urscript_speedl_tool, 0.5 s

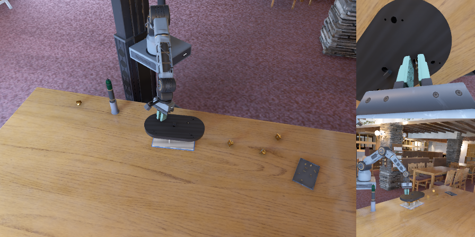R -73 960 903, -15 97 -17, -77 -1 64, 13. Base. Camera 1088, 1 73 68, 100 -1 0

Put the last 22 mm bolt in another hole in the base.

speedl(in_tool([-0.002, -0.002, -0.008, 0.01, 0.27, 0.01]), a=5)
rq_move(221)
set_base([0.000, 0.000, 0.000])
